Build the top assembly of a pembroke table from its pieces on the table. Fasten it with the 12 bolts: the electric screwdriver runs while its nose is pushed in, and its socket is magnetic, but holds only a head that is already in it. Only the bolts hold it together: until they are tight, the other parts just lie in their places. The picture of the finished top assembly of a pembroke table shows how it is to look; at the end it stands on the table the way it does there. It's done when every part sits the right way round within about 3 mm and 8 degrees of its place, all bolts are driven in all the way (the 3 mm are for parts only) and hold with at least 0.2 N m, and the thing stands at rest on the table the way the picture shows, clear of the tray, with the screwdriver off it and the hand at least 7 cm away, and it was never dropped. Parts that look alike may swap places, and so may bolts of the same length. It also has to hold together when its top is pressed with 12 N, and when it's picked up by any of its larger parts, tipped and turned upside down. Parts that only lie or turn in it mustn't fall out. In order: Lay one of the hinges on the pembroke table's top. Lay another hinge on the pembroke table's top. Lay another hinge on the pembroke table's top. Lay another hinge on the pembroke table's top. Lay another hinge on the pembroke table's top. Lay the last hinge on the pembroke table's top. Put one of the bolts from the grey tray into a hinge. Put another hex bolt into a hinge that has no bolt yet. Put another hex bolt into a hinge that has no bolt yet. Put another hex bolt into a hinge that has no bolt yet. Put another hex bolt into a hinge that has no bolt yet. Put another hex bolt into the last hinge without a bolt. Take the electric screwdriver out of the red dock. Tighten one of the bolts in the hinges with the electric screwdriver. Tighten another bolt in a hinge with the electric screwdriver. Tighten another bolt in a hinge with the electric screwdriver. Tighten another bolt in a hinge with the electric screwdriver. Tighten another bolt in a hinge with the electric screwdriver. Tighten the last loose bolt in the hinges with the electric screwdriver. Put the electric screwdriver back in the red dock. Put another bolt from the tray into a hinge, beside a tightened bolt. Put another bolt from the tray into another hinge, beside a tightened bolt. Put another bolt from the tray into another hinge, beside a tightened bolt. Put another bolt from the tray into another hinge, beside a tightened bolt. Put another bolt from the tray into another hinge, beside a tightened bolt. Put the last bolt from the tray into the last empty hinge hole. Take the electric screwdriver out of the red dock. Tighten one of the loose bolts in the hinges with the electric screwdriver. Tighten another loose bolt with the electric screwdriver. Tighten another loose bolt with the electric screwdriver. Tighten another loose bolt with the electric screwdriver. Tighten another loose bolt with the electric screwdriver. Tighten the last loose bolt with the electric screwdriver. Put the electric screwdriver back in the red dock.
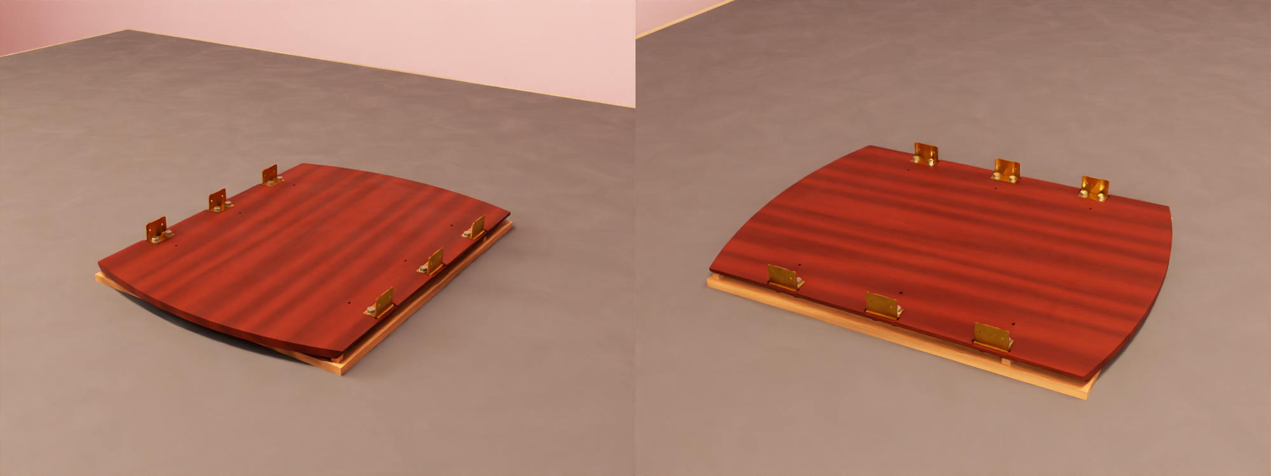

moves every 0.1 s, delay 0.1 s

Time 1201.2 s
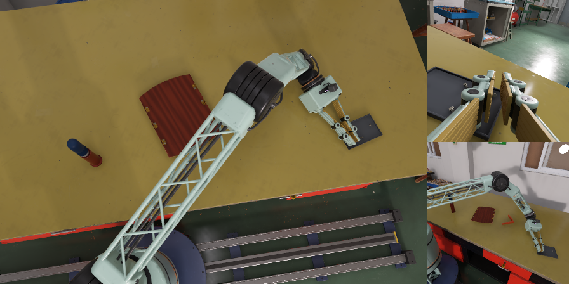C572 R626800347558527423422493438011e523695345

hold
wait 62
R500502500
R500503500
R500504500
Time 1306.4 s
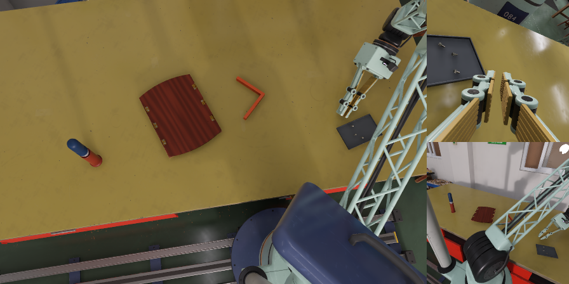C572 R621793372454554430414453521011e634649370

R510503489488515498500
R511502488488516498500
R511502489488516499500
R511503489489515499500
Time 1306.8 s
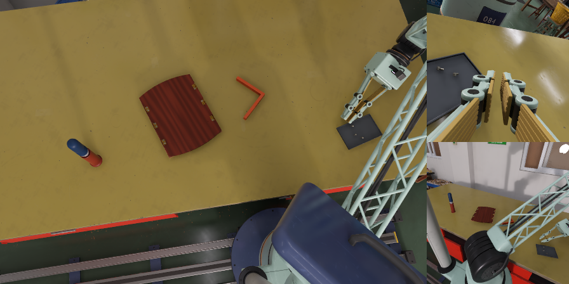C572 R625794367440544434420462547011e646656369

R511503489488515498500
R511502488488516498500
R511503489488516498500
R510503489489516498500
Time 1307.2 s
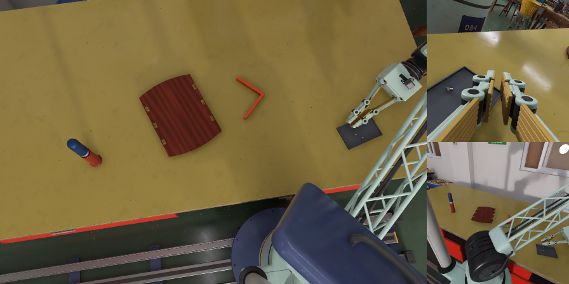C572 R630795362427536442433474569011e660661364

R510503489489515498500
R510503488489515498500
R510503489489514498500
R509503490491513498500
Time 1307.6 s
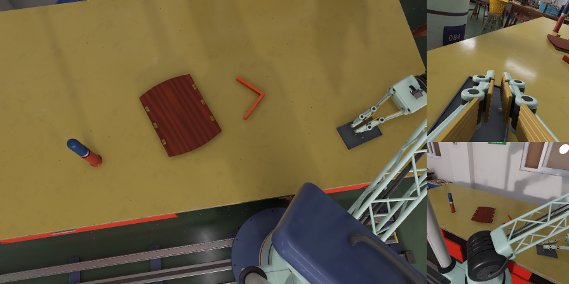C572 R634796357416529455450489586011e672665356

R507505494493509499500
R504507497496505499500
R501507500
R500504499
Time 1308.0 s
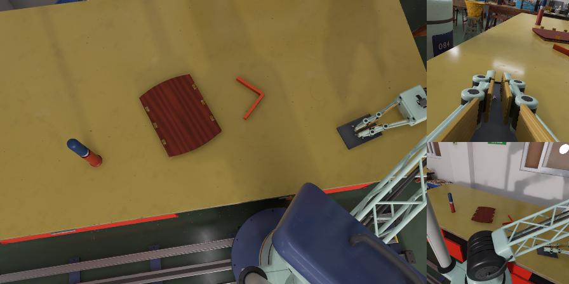C572 R637798354410526464463500593011e680667351

R500503500
hold
hold
hold
